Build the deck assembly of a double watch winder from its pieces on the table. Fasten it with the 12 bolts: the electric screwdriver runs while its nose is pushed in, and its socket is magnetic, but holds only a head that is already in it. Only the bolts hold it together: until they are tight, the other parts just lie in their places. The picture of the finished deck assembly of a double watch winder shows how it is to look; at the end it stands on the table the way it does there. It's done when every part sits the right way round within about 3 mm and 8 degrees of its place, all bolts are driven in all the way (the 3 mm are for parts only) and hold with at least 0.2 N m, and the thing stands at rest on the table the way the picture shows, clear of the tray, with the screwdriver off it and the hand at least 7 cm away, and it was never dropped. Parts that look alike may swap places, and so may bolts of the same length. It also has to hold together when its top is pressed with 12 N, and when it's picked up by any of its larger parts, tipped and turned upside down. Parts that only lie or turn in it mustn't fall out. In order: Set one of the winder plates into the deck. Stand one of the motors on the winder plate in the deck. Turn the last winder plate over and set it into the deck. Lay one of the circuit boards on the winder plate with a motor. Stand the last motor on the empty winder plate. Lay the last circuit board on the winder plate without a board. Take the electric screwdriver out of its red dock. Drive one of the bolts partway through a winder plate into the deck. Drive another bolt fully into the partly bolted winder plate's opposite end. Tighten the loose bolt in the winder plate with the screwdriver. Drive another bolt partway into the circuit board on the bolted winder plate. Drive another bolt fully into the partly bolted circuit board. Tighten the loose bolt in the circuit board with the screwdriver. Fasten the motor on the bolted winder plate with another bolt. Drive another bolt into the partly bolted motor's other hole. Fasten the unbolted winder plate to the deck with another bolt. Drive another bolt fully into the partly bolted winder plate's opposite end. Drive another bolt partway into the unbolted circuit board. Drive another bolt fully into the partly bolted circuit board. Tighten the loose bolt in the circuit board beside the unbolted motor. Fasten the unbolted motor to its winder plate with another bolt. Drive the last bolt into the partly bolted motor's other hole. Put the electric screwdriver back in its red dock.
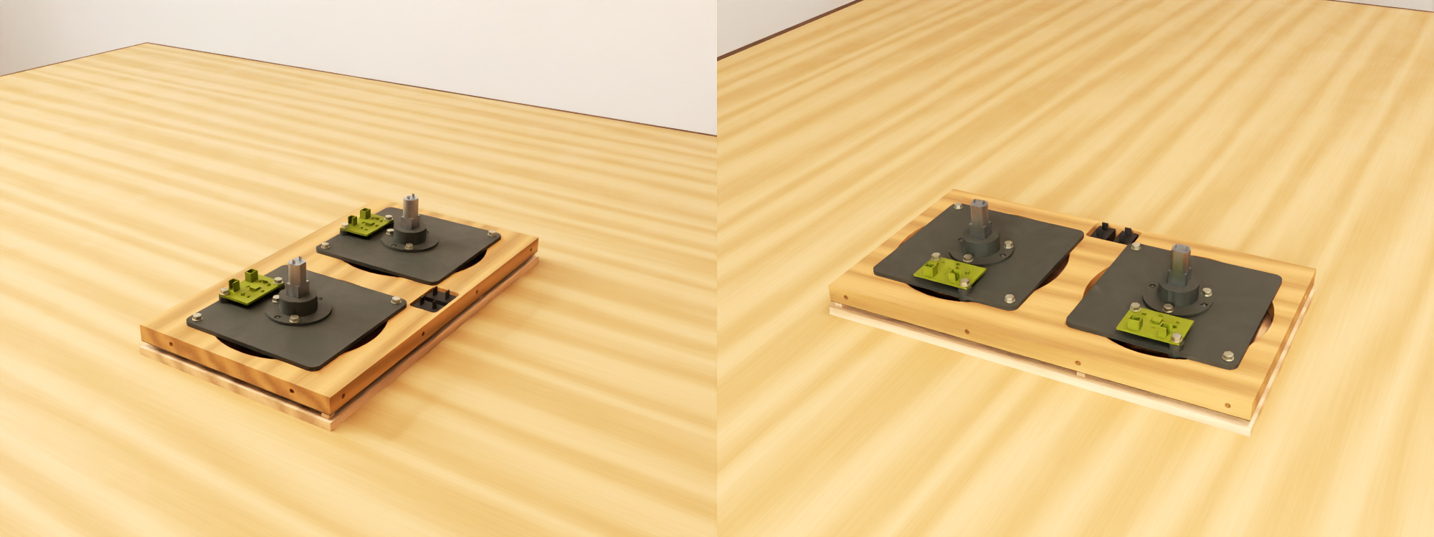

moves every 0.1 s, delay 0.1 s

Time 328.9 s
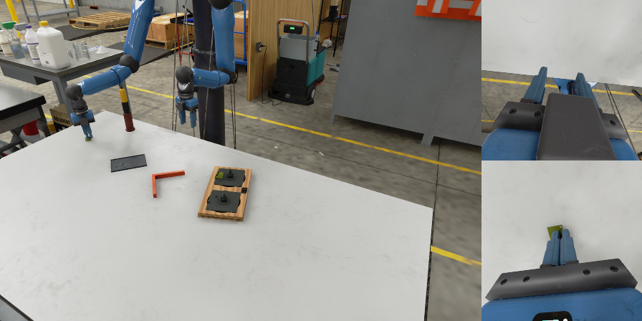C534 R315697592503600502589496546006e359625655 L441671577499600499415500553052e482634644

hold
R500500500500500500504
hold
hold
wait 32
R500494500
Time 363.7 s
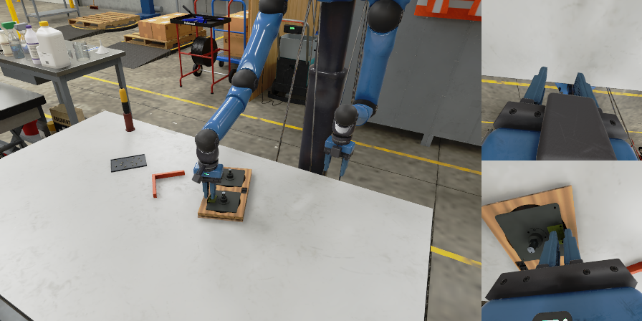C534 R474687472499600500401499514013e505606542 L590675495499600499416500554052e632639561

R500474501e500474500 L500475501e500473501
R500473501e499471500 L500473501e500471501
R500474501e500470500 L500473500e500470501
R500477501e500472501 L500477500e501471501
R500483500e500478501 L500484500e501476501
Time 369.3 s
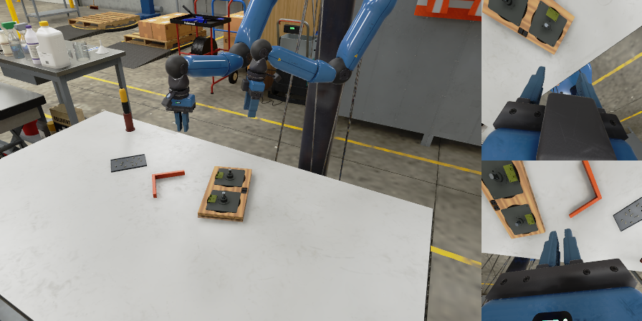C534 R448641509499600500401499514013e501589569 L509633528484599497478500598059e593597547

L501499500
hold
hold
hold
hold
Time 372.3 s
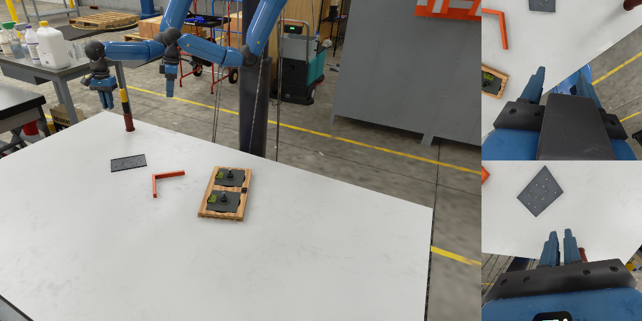C534 R361641557499600500401499514013e416589616 L421633576484599497478499598059e508597594

B500443500
B500445500
B500446501
B500448501
R501500500 B500451500
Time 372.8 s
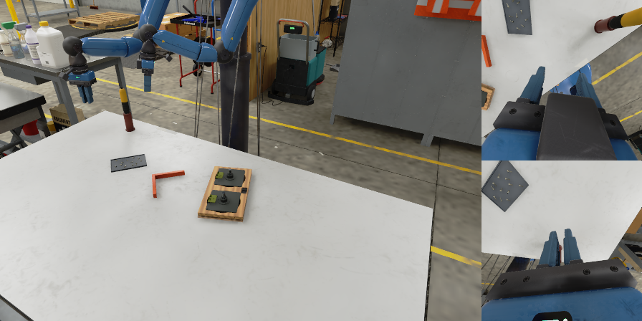C534 R334641572499600500401499514013e389589631 L394633591484599497478499598059e481597609

B500454500
B500456500
B500459500
B500462500
B500466500
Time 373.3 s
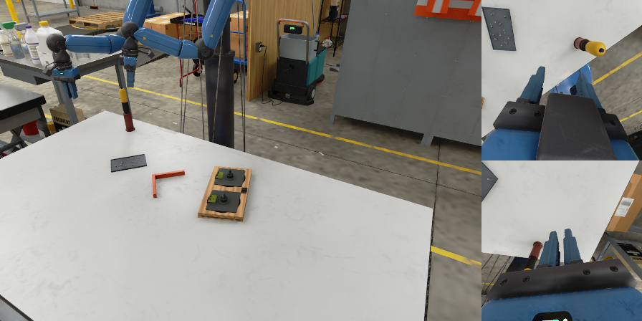C534 R312641584499600500401499514013e366590643 L373633603484599497478499598059e459597621

B500469500
B500473500
B500477500
B500482500
B500486500
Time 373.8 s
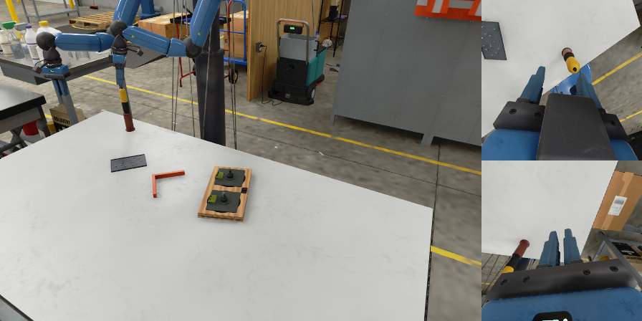C534 R299641592499600500401499514013e352590651 L359633611484599497478500598059e445597629

B500490500
B500494500
hold
hold
hold
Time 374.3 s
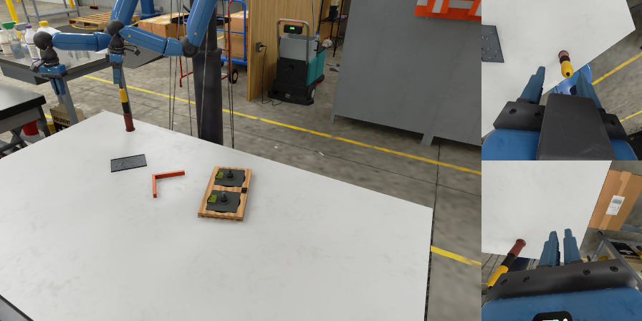C534 R296641593499600500401499514013e348590654 L356633612484599497478499598059e440597632

hold
hold
hold
hold
hold
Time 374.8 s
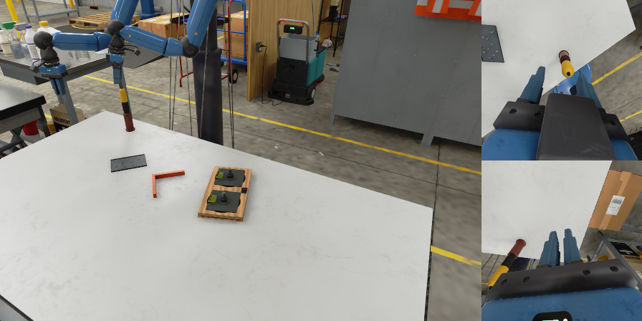C534 R296641593499600500401499514013e348590654 L356633612484599497478499598059e441597632

hold
hold
hold
hold
hold
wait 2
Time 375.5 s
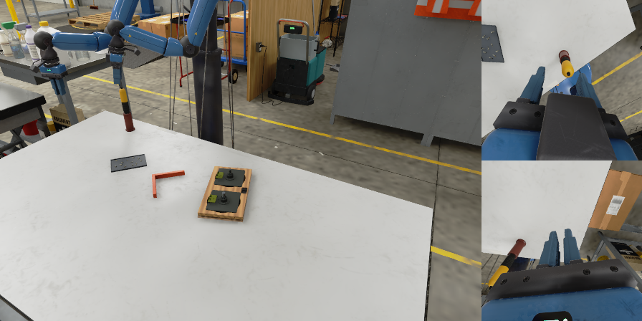C534 R296641593499600500401499514013e348590654 L356633612484599497478499598059e441597632

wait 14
L500502501500500500497
L499513505
L499524509500500500507
L499531510
L500533510500500500505
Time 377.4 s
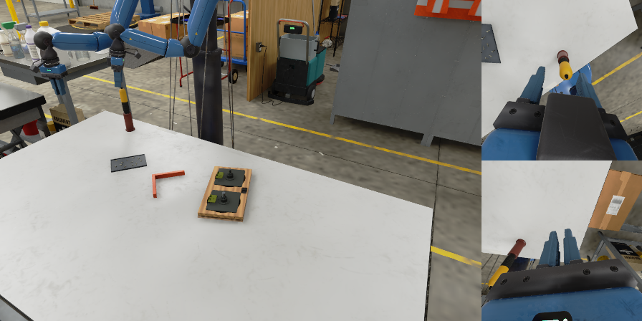C534 R296641593499600500401499514013e348590654 L356638614484599497478499598059e442598632

L500529506
L499523502500500501504
L499517500
L500511500500500500506
L500508500
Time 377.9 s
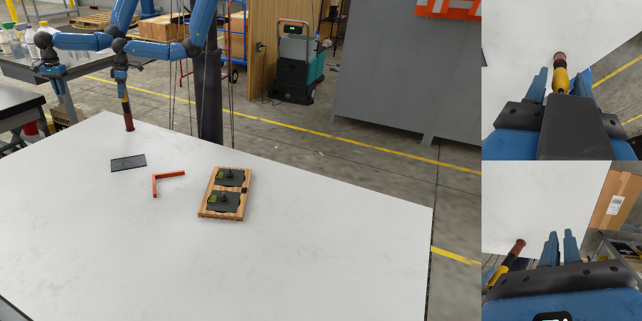C534 R296641593499600500401499514013e348590654 L355653617484599497478499598048e443599634

L500507500
L500505500
L501504501500500500497
L501503500
L501503500
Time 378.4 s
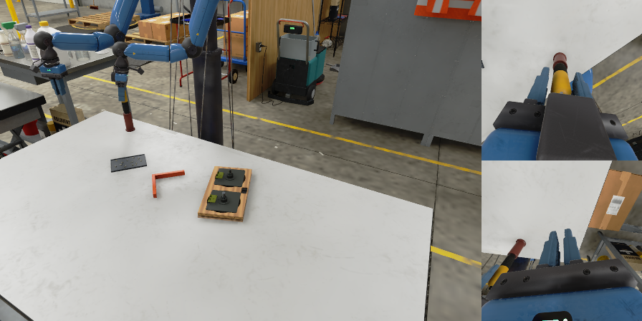C534 R296641593499600500401499514013e348590654 L355657617484599497478499598045e443599634

L500503500
L500502500
hold
L500500500500500500460
L500500500500500500460
L500500500500500500460
hold
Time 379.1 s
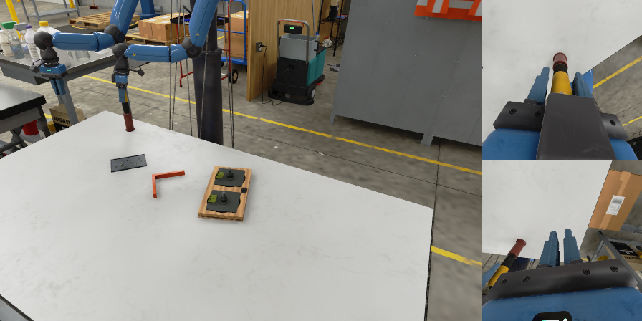C534 R296641593499600500401499514013e348590654 L355658617484599497478499598045e443599634

L501499500500500500460
L501499500500500500468
hold
hold
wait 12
L501490500
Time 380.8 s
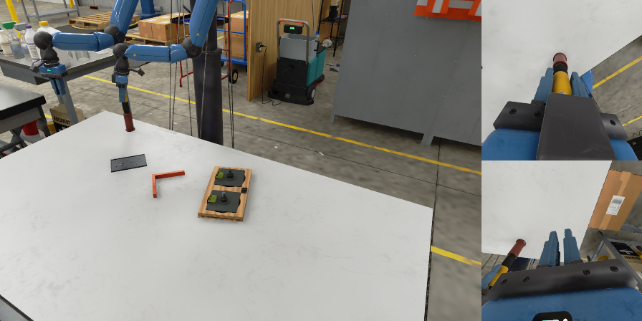C534 R296641593499600500401499514013e348590654 L355658617484599497478499598032e444599634

L501479501
L500466501
L500458500
L499454500
L499454501
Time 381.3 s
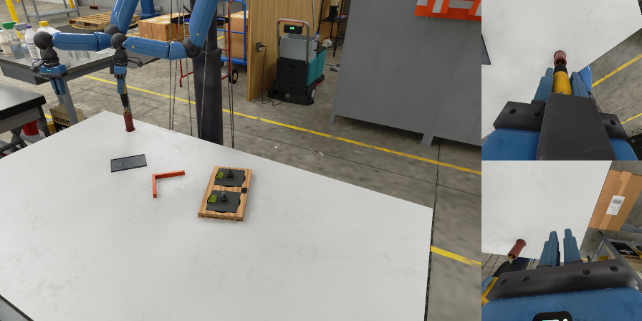C534 R296641593499600500401499514013e348590654 L356642617484599497478499598032e442598633

L499463501
L499474500
L500487500
L500495500
hold
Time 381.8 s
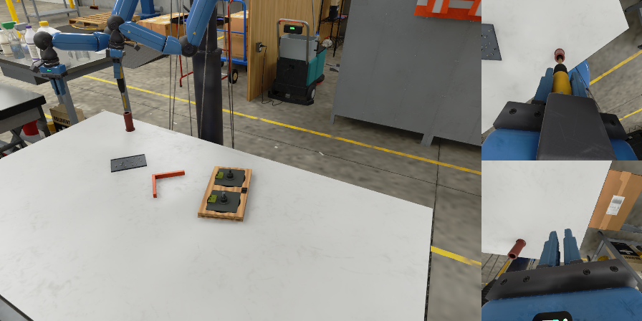C534 R296641593499600500401499514013e348590654 L355628617484599497478499598032e439597633

hold
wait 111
R500498501500496500500 L502495501499500501500
R497495504500485500500 L506486502499500504500
R494492508500473500500 L511475503499500508500
R493490512500463501500 L515467503498500510500
